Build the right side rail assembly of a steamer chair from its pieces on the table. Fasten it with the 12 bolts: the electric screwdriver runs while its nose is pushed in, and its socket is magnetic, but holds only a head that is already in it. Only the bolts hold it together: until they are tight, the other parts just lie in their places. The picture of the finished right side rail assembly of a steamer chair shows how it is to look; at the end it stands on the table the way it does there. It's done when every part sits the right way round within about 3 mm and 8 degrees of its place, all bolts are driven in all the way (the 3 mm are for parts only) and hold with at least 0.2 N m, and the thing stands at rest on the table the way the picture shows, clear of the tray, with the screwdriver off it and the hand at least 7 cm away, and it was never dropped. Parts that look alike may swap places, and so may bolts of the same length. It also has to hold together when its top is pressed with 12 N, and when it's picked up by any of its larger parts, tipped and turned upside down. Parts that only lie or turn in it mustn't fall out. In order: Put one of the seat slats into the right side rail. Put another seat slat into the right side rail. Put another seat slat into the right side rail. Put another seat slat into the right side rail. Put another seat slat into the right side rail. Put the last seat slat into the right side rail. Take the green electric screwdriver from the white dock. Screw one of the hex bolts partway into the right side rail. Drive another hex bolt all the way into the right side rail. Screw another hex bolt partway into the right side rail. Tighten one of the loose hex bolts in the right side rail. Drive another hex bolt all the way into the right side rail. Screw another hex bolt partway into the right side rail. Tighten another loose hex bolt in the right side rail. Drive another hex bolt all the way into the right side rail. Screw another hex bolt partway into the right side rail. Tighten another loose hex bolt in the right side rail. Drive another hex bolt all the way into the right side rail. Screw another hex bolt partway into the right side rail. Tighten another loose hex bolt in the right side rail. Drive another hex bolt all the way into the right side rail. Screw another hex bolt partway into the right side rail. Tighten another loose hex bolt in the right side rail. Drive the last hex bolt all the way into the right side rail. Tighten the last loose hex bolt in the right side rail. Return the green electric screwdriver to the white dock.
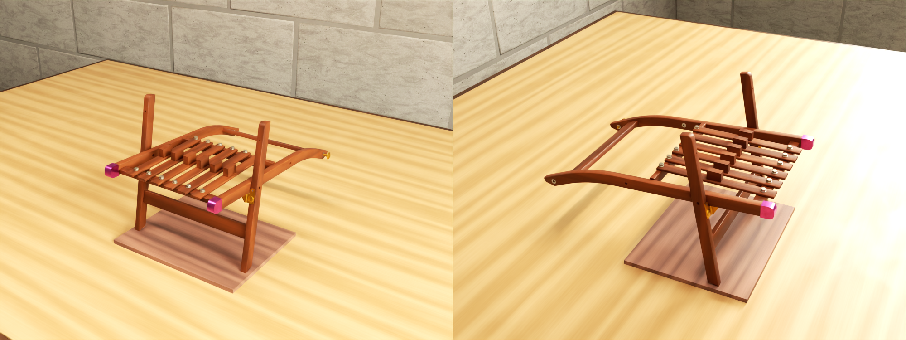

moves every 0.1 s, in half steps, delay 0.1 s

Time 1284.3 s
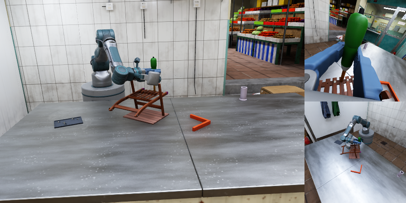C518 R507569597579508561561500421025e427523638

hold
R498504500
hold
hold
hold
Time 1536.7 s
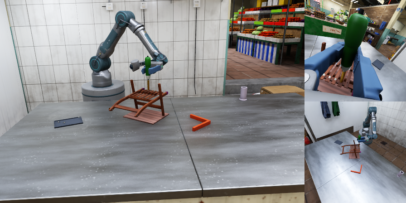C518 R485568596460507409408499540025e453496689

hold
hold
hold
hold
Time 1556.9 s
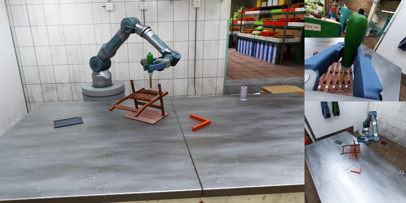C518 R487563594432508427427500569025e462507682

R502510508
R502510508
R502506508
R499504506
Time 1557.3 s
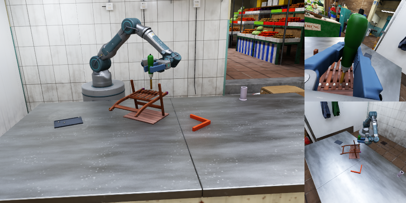C518 R487566595432508427427500569025e463508682

R499500504
hold
hold
hold
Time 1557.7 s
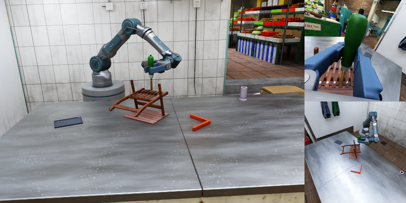C518 R488567596432508427427500569025e463508682

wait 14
R498498500
R498500500
R496502501
R497500503
hold
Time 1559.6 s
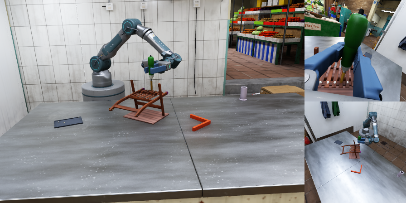C518 R488567595432508427427500569025e464509682

R499500502
R499502502
hold
R499502502
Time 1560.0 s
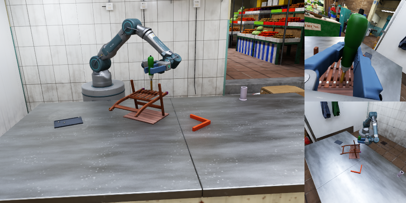C518 R487568595432508428427500569025e464509682

R499502502
hold
R499502502
hold
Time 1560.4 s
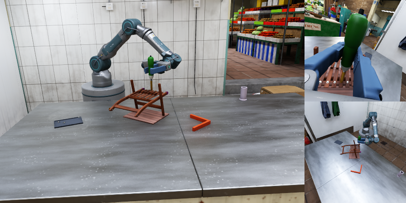C518 R487568595432508428427500569025e464509682

R499504502
hold
R499504502
hold
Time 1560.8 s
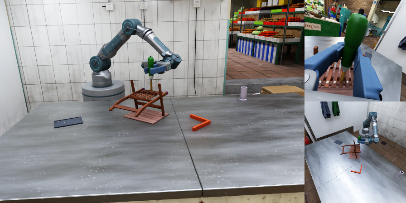C518 R487568596431508428427500569025e464509682

hold
R498502500
hold
hold
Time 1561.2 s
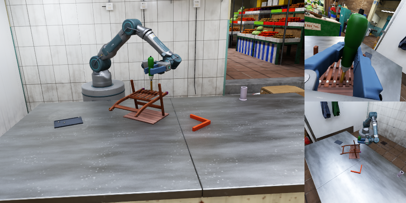C518 R487568596432508428427500569025e464509682

hold
hold
hold
R499502502
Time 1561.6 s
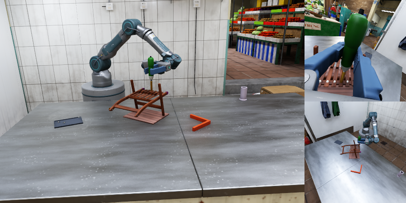C518 R488569595432508427427499569025e464509682

hold
hold
hold
R498502500
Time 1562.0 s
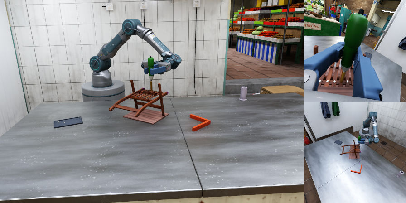C518 R487569596432508427427500569025e464509682

hold
hold
hold
hold
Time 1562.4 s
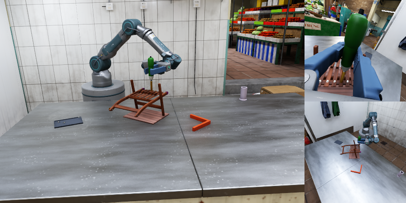C518 R487569595432508427427499569025e464509682

hold
R498502500
hold
R499502502
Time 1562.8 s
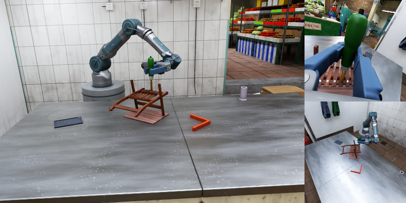C518 R488569595432508427427499568025e464509682

hold
hold
hold
hold
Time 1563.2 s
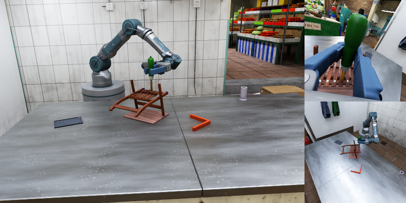C518 R488569595432508427427499569025e464510682

hold
R498504500
hold
hold
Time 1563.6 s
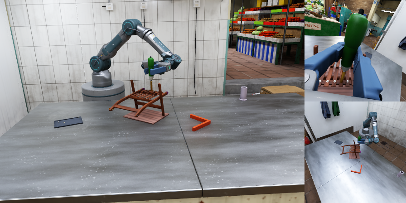C518 R488569595432508427427499569025e464510681

R499502502
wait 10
R498498500
R498496500
R499494502
R496496499501500498500
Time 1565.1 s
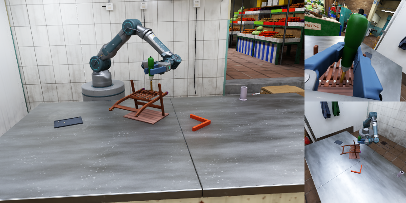C518 R487569595432508427427499569025e464509682

R490500494506500492500
R485504487513500487500
R480506484516500482500
R477508481520500479500
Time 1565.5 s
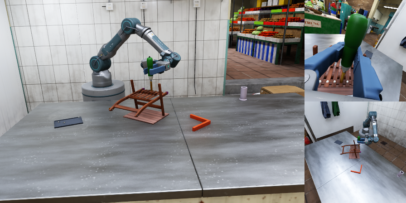C518 R486569594432515428427499568025e462507682

R477510479522500478500
R478512478522500478500
R477514481522502478500
R479514482520502479500
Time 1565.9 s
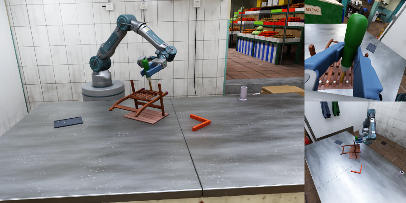C518 R482572589437538433427499568025e453501680

R482512484518500481500
R487508487513500487500
R490504494506500492500
R493498497
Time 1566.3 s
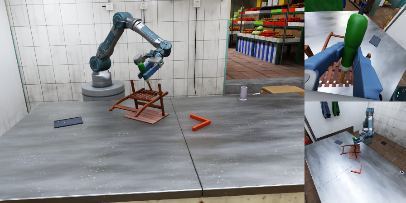C518 R479575586442553439427499568025e449498679

R496490499
R493486497
R493480497
R490478494
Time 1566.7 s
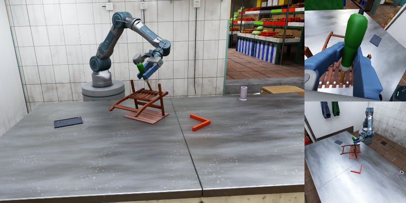C518 R478574585442554439427500569025e448498679

R488476493
R488482493
R493488497
hold
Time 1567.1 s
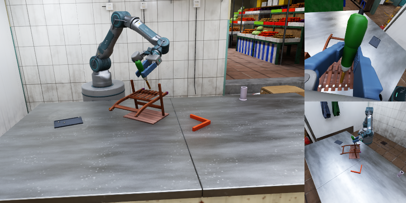C518 R476571583442554439427500569025e447497679

R499494502
hold
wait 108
R499492502
R499476502
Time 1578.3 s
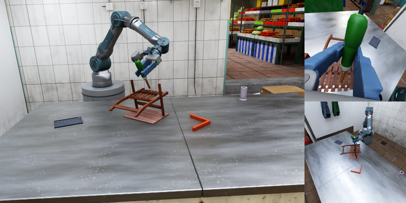C518 R476570583442553439427500569025e447497679

R494454501
R479432499
R461424493502502500500
R434432483512506499500
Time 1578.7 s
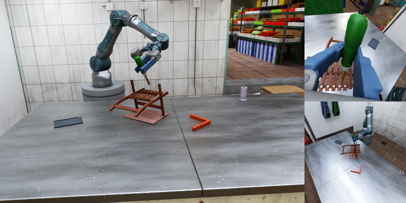C518 R474561583442554439427500568025e442493681

R416450475520510497500
R402470469522512497500
R399482470520512497500
R398490475520510497500
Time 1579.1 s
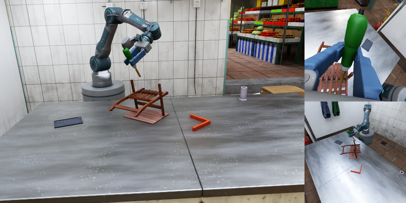C518 R460553578440561449431492572025e435490679

R396496475519508495500
R396502475517508494500
R396508475515508492500
R396514477515508492500
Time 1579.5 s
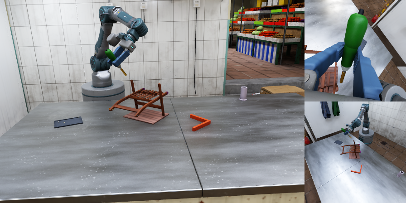C518 R436553572439570463436483575025e425489674

R396516479515508492500
R398520479513508493500
R399522481510508491500
R399526483510508491500
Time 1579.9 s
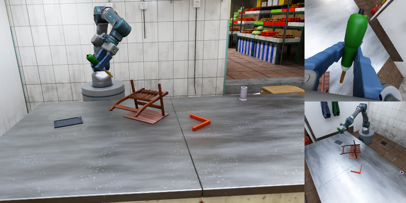C518 R415558567441577474439479576025e417489670

R400528484510506491500
R402534484508506490500
R404536486506506490500
R406540485506508490500
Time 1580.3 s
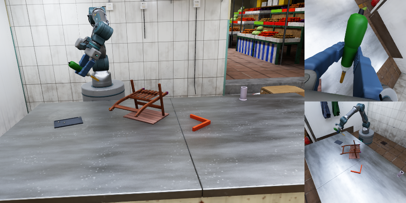C518 R398564563445581481440478577025e410490666

R408544485506506490500
R410550484506506490500
R412554486506506490500
R417556487504506491500
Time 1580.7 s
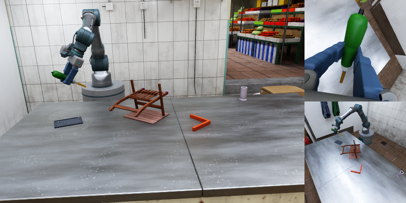C518 R377575559451586489443478579025e400495658

R421562488502506489500
R426568491502506489500
R430574490500506492500
R442582491
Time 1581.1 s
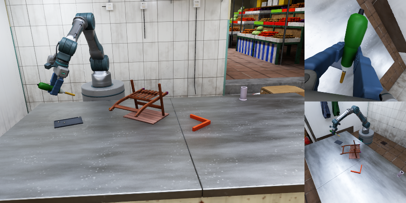C518 R362587557457590493445480581025e394499653

R459586493500502498500
R482582502
R500574508
R514560515
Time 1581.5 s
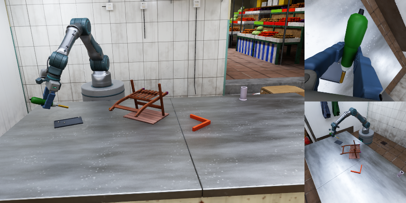C518 R353607556459591494446481582025e389507645

R520546516
R520532514
R515520511
R508508508
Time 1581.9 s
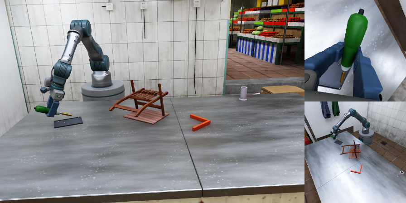C518 R356617558458591494446481582025e390508644

hold
hold
hold
hold
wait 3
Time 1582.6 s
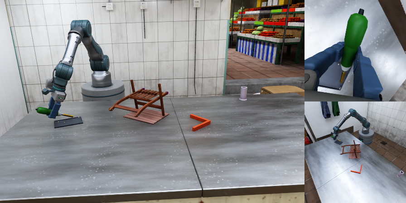C518 R357618559458591494446481582025e390508644

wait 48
R505498505
R511498512
R518500516
R521500520
R519504518
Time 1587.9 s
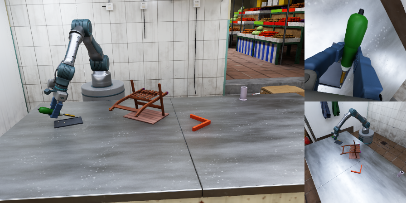C518 R359618561458591493446481582025e391507645

R513508513
R510510508
R505508505
R503504503
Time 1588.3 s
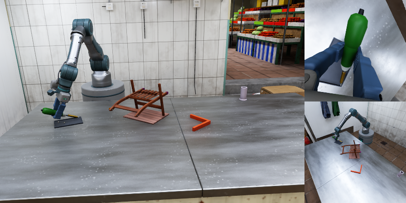C518 R361621563458591494446481582025e393507645

R500500502
hold
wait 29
R503496503
hold
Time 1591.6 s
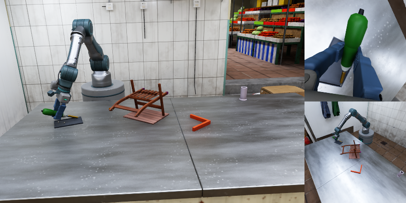C518 R361621563459591494446481582025e392507645

R503496505
hold
R501496506
R503496503
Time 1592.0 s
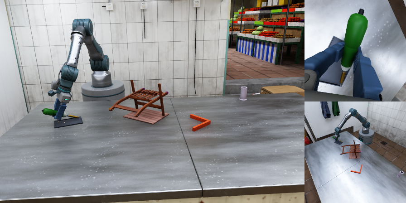C518 R362621563459591494446481582025e393507645

R503496503
R503496503
R503496503
hold
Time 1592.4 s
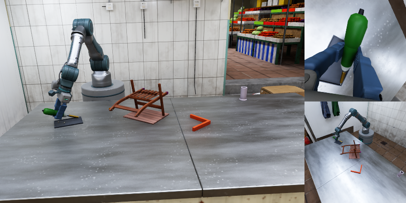C518 R362621564459591494446481582025e393506645

hold
hold
R503498503
hold
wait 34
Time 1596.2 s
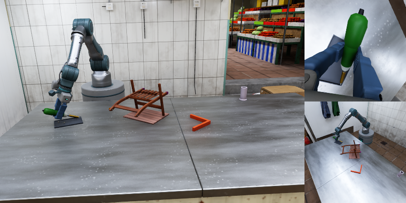C518 R362621564459591494446481582025e393506645

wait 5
R504498499496494499500
R506498492493486496500
R508498492493486496500
R508498498495492497500
hold
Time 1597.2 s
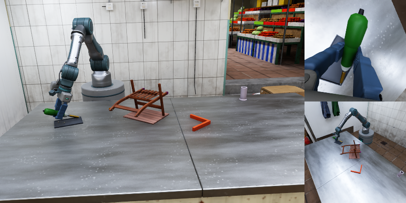C518 R363621562462592488439485578025e393505647

hold
R502496501495496497500
R504498499488492493500
R504498499483490488500
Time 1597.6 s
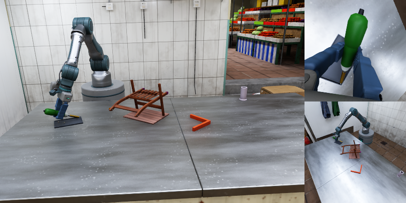C518 R364621562464592485438488577025e392503648

R503500497482488484500
R502498500
R500496502503500503500
R499492506514508515500
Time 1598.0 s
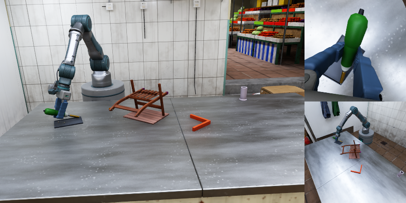C518 R364622562473593475433501574025e390501651

R498492509517510519500
R498494509516512517500
R497494507516512517500
R499494506517512519500
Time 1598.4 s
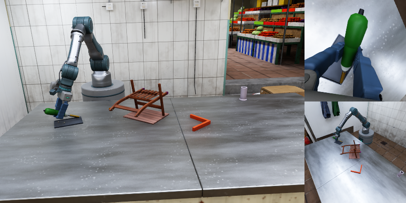C518 R364621563461592489440484578025e393506646

R499492506517512519500
R499492506513510513500
hold
hold
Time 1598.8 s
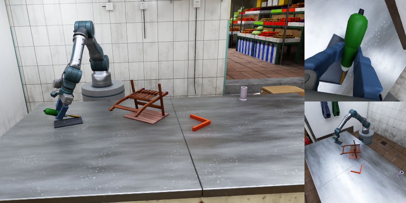C518 R363620564452588503448469580025e396511642

hold
hold
hold
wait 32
R500494498
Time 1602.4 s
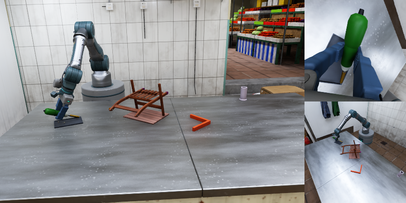C518 R363620564452588502448469580025e396511642

R495488495
R492482492
R488478482
R487476472
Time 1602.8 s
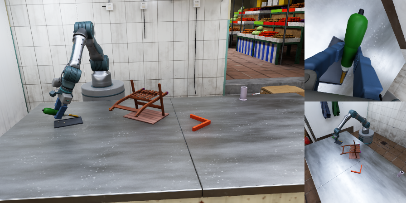C518 R362618561452587502448469580025e395511641

R488478466
R489480470
R493484479
R496488491
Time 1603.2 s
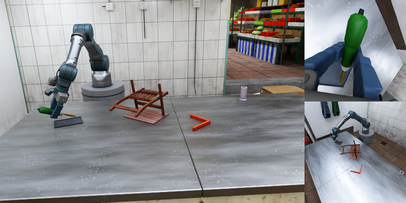C518 R359615555452588502448469580025e394514639

hold
hold
hold
hold
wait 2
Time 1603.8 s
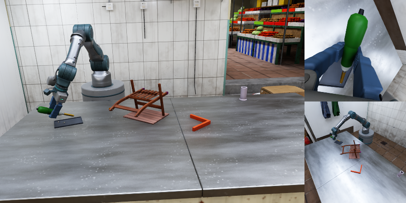C518 R359614555452587502448469580025e394514639

hold
hold
hold
hold
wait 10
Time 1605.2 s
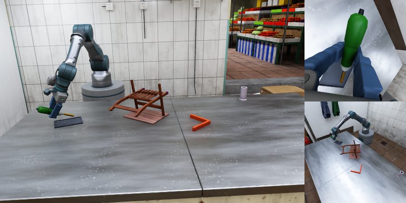C518 R359614555452587502448469580025e394514639

hold
hold
hold
hold
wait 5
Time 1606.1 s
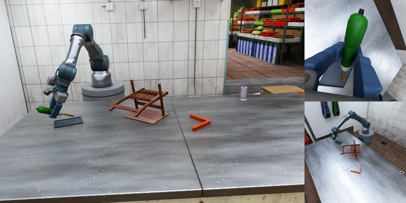C518 R359614555452587502448469580025e394515639

hold
hold
hold
hold
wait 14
